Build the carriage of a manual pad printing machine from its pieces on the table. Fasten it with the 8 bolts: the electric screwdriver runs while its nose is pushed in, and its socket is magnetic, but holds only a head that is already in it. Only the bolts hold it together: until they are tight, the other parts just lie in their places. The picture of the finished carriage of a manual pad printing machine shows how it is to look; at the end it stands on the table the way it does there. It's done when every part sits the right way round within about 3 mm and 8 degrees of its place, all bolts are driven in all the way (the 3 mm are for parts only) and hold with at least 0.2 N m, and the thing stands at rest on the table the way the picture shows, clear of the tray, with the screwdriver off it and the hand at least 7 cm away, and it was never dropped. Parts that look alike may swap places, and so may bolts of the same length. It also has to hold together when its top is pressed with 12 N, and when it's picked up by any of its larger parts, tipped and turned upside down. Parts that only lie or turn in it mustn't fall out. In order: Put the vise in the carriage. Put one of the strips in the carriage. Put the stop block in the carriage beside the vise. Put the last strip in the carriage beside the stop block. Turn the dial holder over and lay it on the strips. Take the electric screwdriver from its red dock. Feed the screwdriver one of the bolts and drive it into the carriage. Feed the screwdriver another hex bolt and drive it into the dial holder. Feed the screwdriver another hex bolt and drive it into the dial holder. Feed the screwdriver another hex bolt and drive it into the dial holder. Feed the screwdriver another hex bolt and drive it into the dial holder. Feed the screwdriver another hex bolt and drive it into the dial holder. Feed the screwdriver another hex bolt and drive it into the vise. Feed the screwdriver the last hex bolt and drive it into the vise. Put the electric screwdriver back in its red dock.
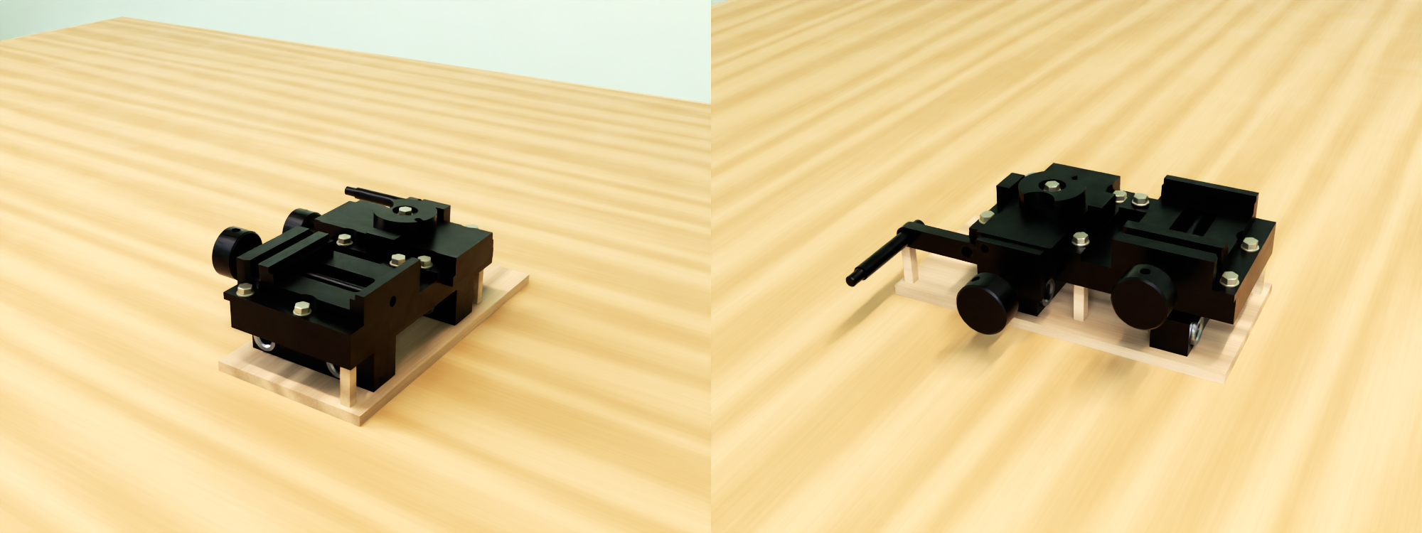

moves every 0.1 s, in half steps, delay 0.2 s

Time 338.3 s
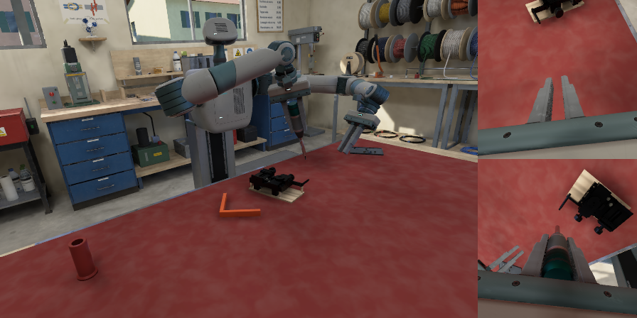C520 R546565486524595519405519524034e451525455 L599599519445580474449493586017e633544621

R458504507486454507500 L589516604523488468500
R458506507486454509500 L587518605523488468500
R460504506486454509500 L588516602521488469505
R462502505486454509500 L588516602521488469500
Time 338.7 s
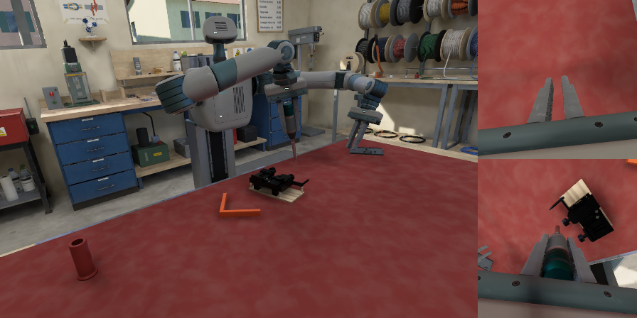C520 R540566487514598515401515496034e451523456 L614603536462590481442492581017e634538632

R462502505486454507500 L589514604520488467500
R462504505484454508500 L588514602520486467500
R462504505484454508500e499480503 L588514602518486468500
R463514505486458507500 L583522594517488470500e491494546
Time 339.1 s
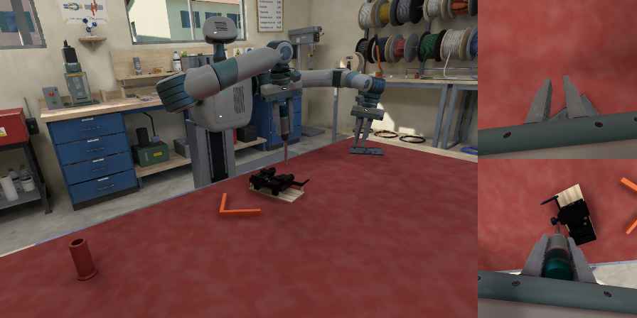C520 R534567488506599509405509469034e452522456 L630606553480597490435494576022e633536643

R467524503488462507500 L573532584516490473500
R475530502491472505500 L551536560512492479500
R484528502 L529536534
R492518501 L512526515
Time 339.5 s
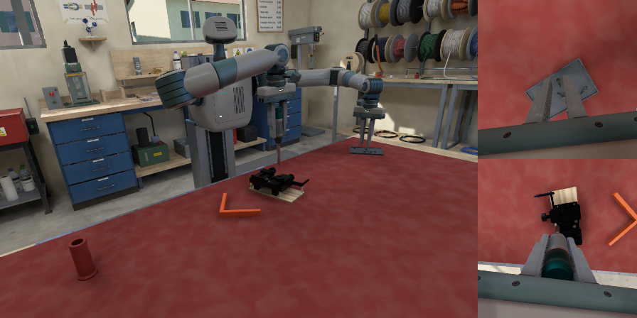C520 R528570489501600502415501447034e451520456 L644610569496600498429499571022e631535653

hold
hold
hold
hold
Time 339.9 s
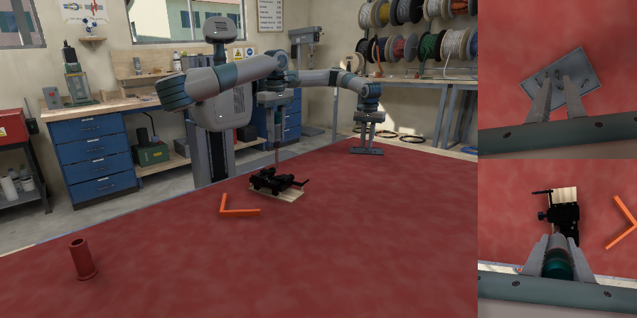C520 R527574489499600501418500443034e451522456 L646615571500600500428500570022e631536655

hold
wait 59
R498498501 L496500501502500499493
R497504499 L496508501
R497510499 L496518501500500500491
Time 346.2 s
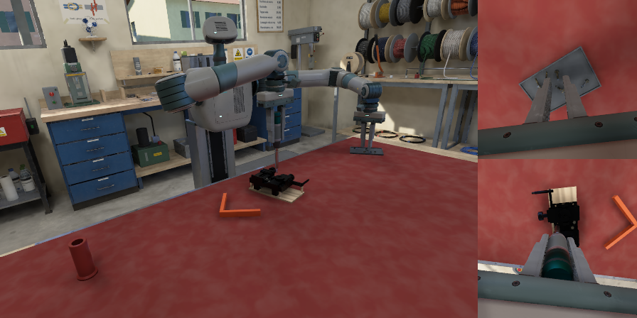C520 R527574489499600501418500443034e451522456 L646615571500600500428500570022e631536655

R497518499 L496524501
R498520501 L496526501
R498516501 L496522501
R500510500 L496516501
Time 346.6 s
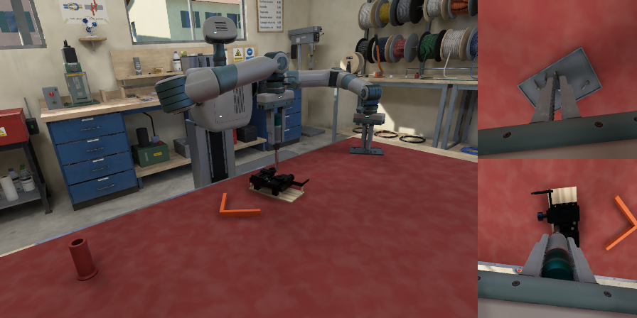C520 R527576489499600501418500443034e451523455 L646617572500600500428500570011e631537654

R501506497
R501502497 L498500501499500498490
R503498501 L498500501
R500496506
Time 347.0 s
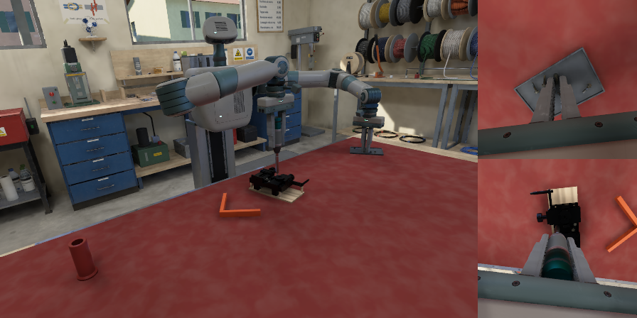C520 R528578488499600501418500443034e451525455 L646620572500600500428500570011e631538654

R497496510
R492496507
R490496502
R490496497e490496497
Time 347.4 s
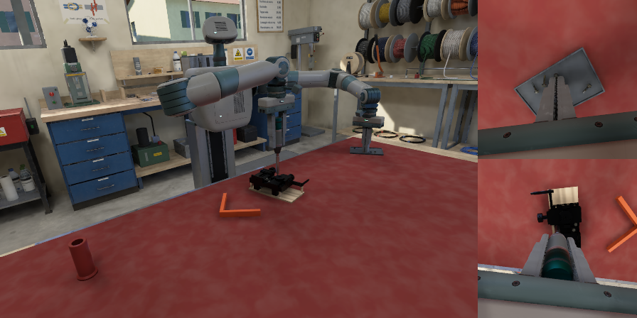C520 R528579489499600501418500443034e452525455 L646620572500600500428500570003e631538654

R494496494
R497498492
R501500496
R504502499
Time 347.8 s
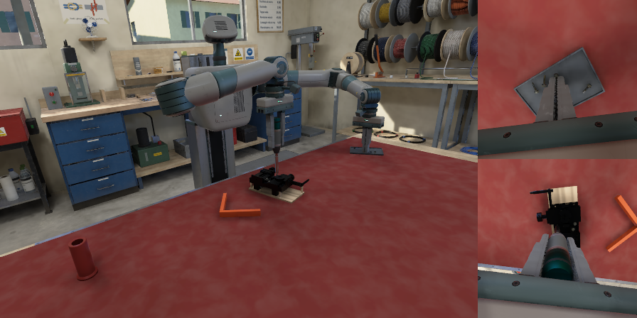C520 R527578489500600501418500443034e450524455 L646620572500600500428500570003e631537654

R501502504
R498502507
R495500504
R494500500
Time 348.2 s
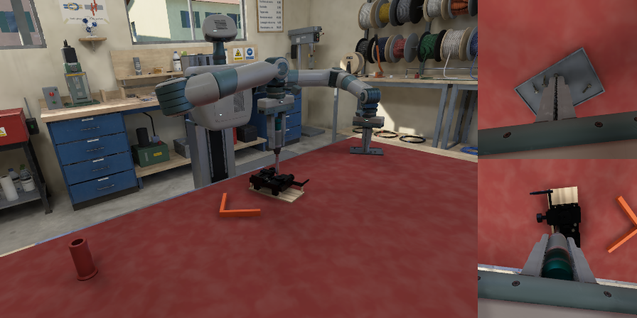C520 R528579488499600501418500443034e451525455 L646620572500600500428500570003e631537654

R496500499
R497500499
hold
hold
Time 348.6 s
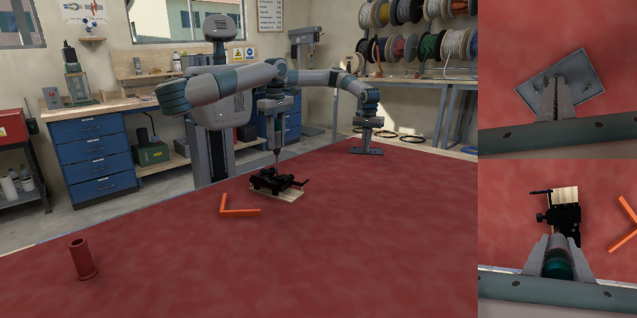C520 R527580489500600501418500443034e450525455 L646620572500600500428500570003e631537654

hold
R498496501
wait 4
R498500501 L497492499
R498504501 L495480498500500500500
R496510501 L481466481498502505500
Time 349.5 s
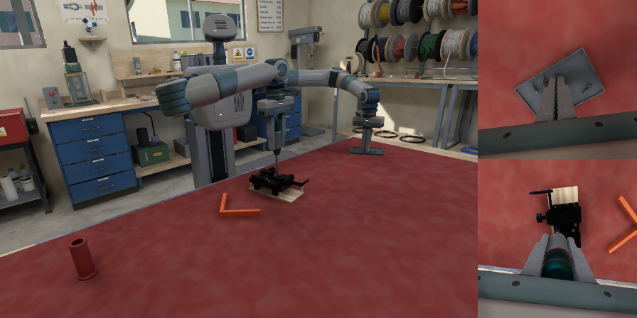C520 R527580489499600501418500443034e451525455 L646620572500600500428500570003e631537654

R496510501 L460456459494506513500
R496510501 L438460433490508520500
L423468415488510526500
L413476406485512529500
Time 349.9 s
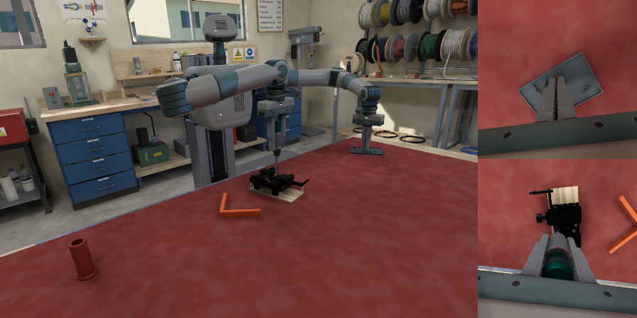C520 R527581489499600501418500443034e450526455 L645618570499600499429500570003e631536653

R498508501 L407478402483512530500
L405476402481512530500e509508437
L405476402481512530500
L405476402480512528500
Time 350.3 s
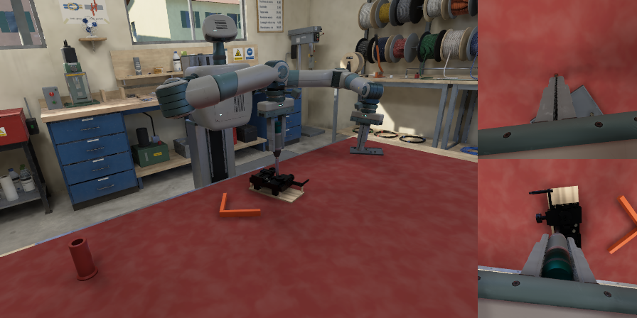C520 R527582489499600501418500443034e451526455 L632613556484599493433495574003e633537644

L405476402480512528500
R496506501 L405476402480512528500
L407474402479512529500
R496508501 L407476402479512529500e496524431
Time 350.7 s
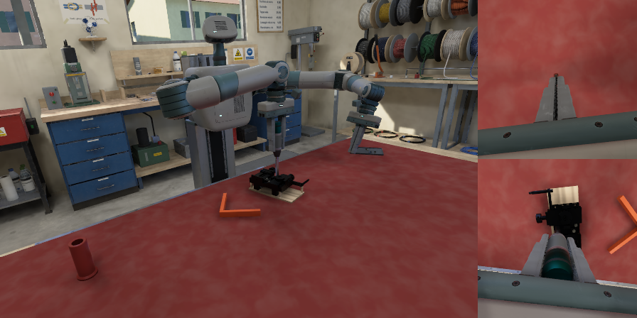C520 R528582489499600501418500443034e451527455 L616609540467593485440492580003e634539634

L407476402479510529500
L407476402478510527500
R498508501 L408476404478508527500
L408476404476508528500
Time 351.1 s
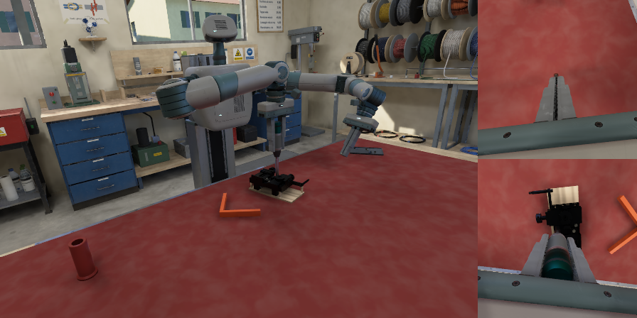C520 R527582489499600501418500443034e451526455 L599605522449583477448492585003e633543622

L410476405476508528500
L411476407475508526500
R496508501 L417476411477508525500e478542427
L429478426482506521500
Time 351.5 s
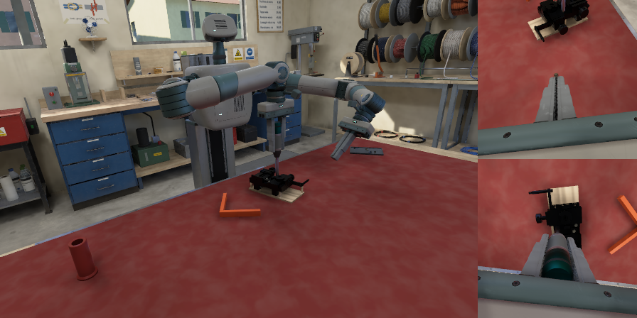C520 R527583489499600501418500443034e451526455 L584601506435570470454495589003e631550610

L447482442486504516500
L466488465491502510500
hold
hold
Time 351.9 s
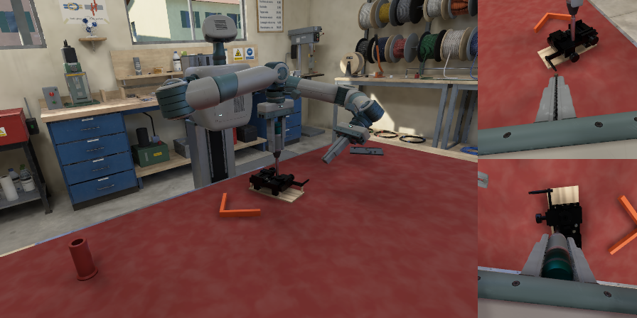C520 R527583489500600501418500443034e451527455 L573598493426559467458499591003e628555600

R498508501
hold
hold
hold
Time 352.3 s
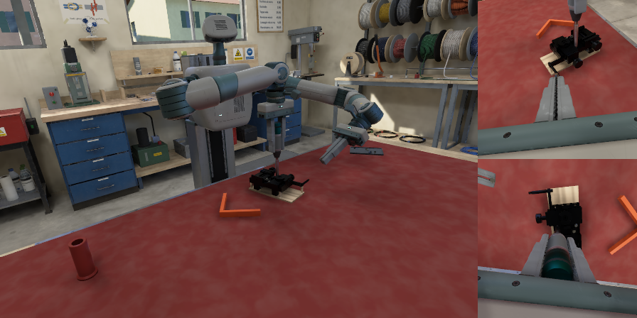C520 R527583489499600501418500443034e451527455 L570597490424555465458500591003e627557599

hold
R498508501
hold
hold
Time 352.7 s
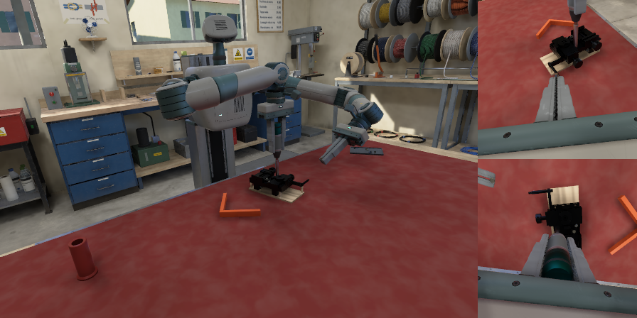C520 R527583489499600501418500443034e451527455 L570597490424555465458500591003e627557599

hold
hold
hold
hold
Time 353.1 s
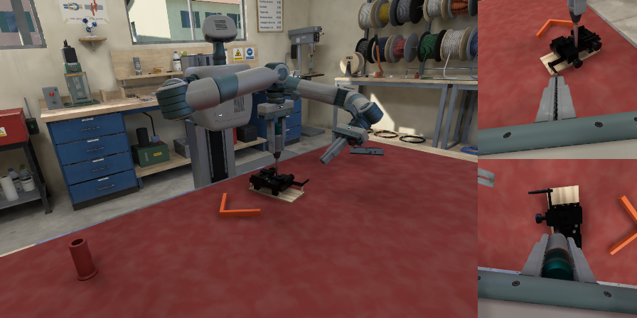C520 R527583489499600501418500443034e451527455 L570597490424555465458500591003e627557599

hold
hold
hold
hold
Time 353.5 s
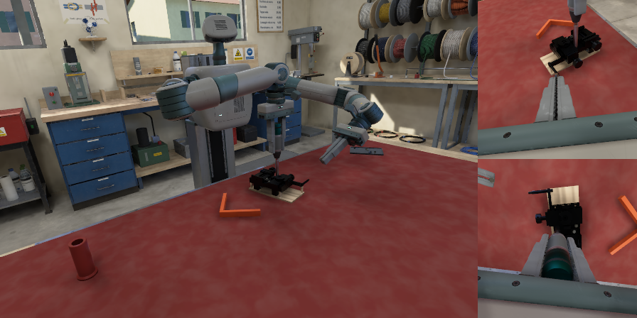C520 R527583489499600501418500443034e451527455 L570597490424555465458500591003e627557599

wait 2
R498500501
R498490501
R498474501
R503458501501500497500
R526440495504500488500
R553434487509500478500
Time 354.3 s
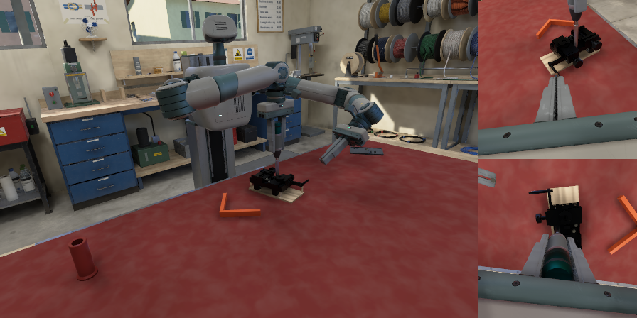C520 R527582489499600501418500443034e451527455 L570598490424555465458500591003e627557599

R578438480514500469500
R594440477518500462500
R597442476517500460500
R597442476517500460500
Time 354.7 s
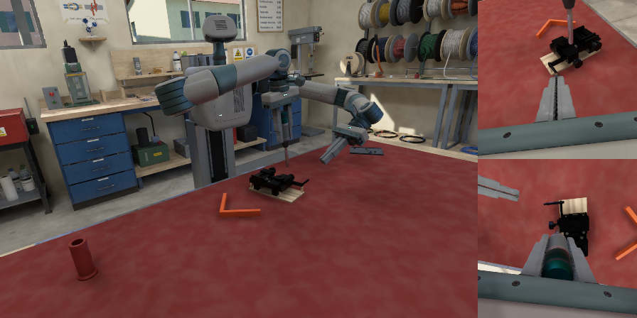C520 R537572486511599507419513444034e451524455 L570597490424555465458500591003e627557599

R587458481515500465500
R575480490511500473500
R552502496506502481500 L498498501
R530510502
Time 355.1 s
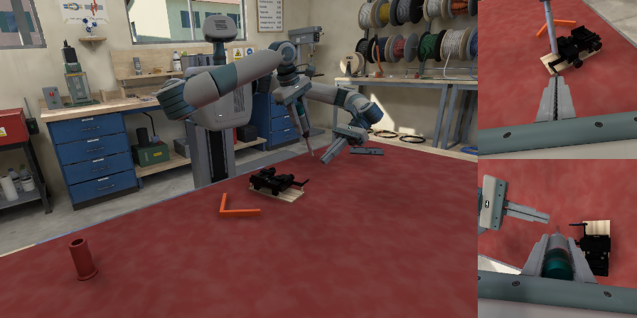C520 R551564483530594516423533445034e452527455 L570597490424555465458500591003e627557599

R510510505
R501504504501500497500
hold
hold
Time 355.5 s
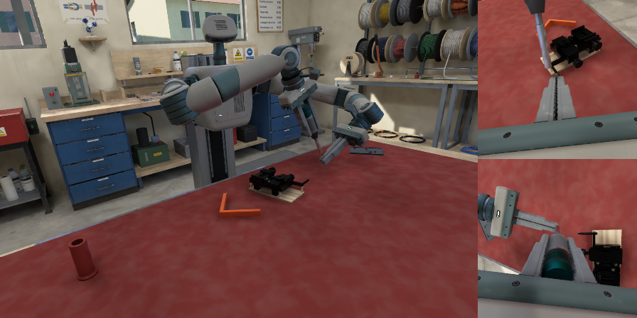C520 R558566482538591518426541447034e453531456 L570598490424555465458500591003e627557599

hold
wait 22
R496498506
R495502510
R495508515
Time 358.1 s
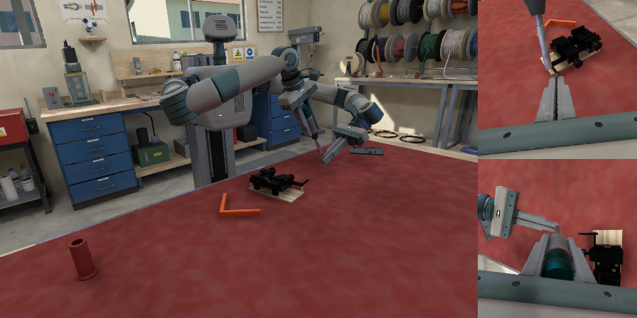C520 R558566482538591518426542447034e453531455 L570598490424555465458500591003e627557599

R498514518
R501516515
R502514512 L498496501
hold
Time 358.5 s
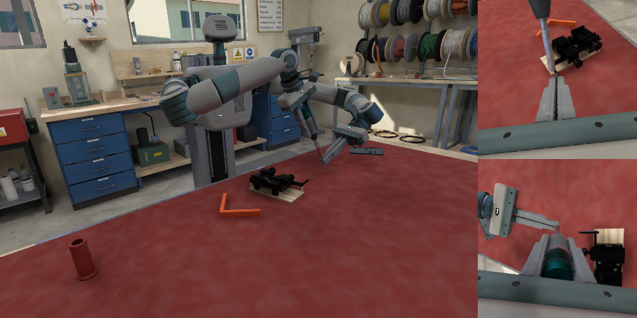C520 R558568484538591518426542447034e453532455 L570597490424555465458500591003e627557599

R496502508
R498500507
R502498506
R504498501
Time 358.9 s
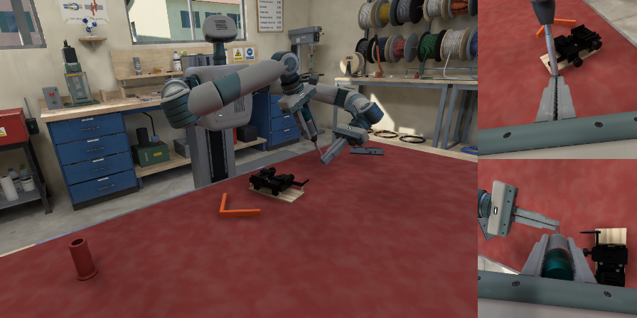C520 R558569485538591518426542447034e453533456 L570598490425556466459500591003e627557599

R506498498
R501500496
R496502495e496500499
R493502498 Le496502495
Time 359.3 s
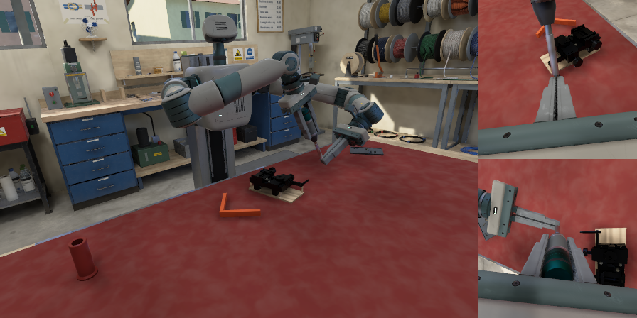C520 R559569485537591518426541447034e454533456 L570598490425556466458500591003e627557599

R492502501
R493502505
R496498508
R500496506508522505500
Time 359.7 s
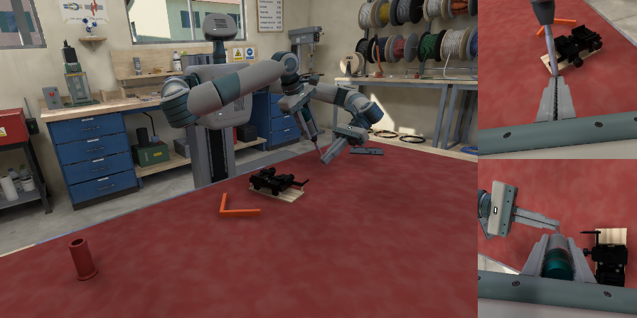C520 R558569485538590519426542447034e453533455 L570598490425556465458500591003e627556599

R504498505521550512500
R504498501534576518500
R504500499541592519500e504494501
R500502500543600519500
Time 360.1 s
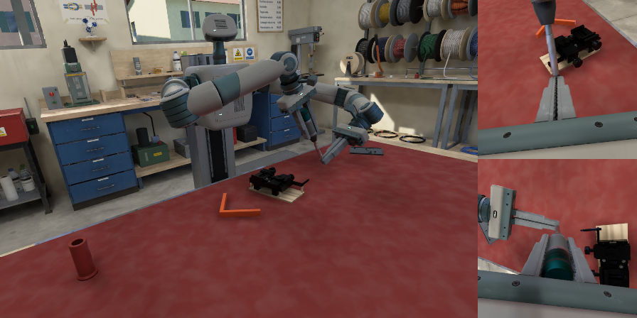C520 R558569485538591518420542457034e453533456 L570598490425556466459500591003e627556598

R499502503544604520500
R499502503541604519500
R499498503541600519500
R501498502531574514500
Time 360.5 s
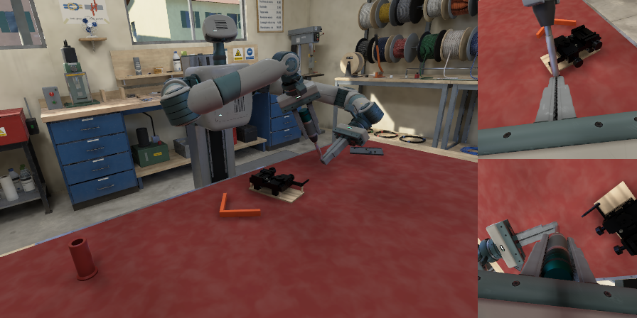C520 R559570485538591519408535516034e453531456 L570597490424556466459500591003e627557598

R501500502518542508500
hold
hold
hold
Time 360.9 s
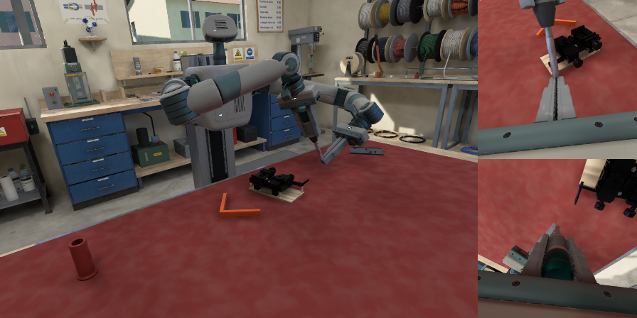C520 R559570485538591518423520561034e453531456 L570598490424556466458500591003e627557599

hold
hold
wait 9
L496496501500500500514
hold
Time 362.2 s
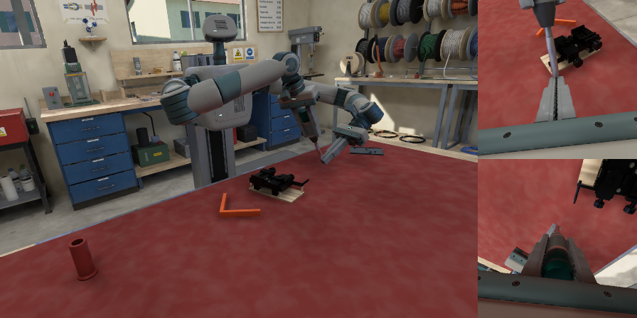C520 R559570485538591518425519563034e453531456 L570598490425556466458500591003e627557599

hold
hold
R496492501 L501498504
R493486498 L509490507
R488476496500498500500 L523484515499500498500
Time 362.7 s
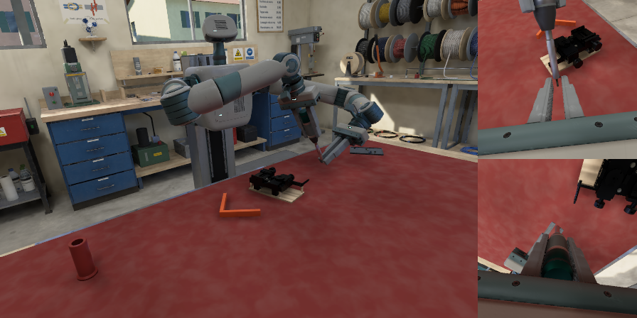C520 R559570485538591518424519563034e454531456 L570597490424556466458500591017e627557598

R476462494498492501500 L541478536500502494500
R468456493494484502500 L558482560503504486500
R461464493491474503500 L568494584505506479500
R459482493488464507500 L571506598508508474504
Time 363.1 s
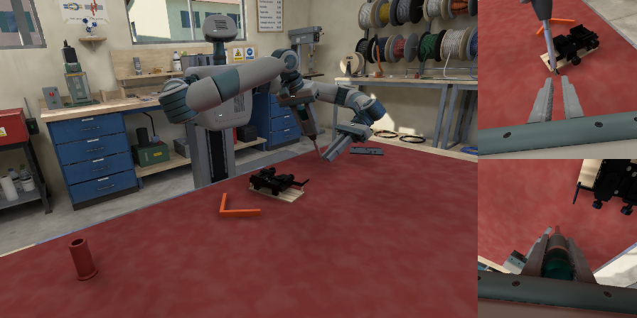C520 R558568485538591519423519561034e453530455 L573596492425556466459500591017e628555601

R460494495486458509500 L572514606509510471500e517458566
R461500497484454510500 L573518608510512469497
R461502499484454508500 L574518610512512468500
R461502497484454508500 L574518610511510466500
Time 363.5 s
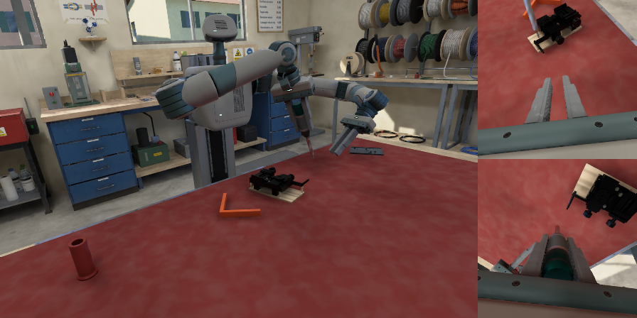C520 R551564483530593519411520542034e451526455 L587596509433569471463503593021e631550612

R463502496486454507500 L574518610509510467500
R462500495486454509500 L574518610509510467500
R462502495486454509500 L574516610510510469500
R460502495484454508500 L572516610512510468505
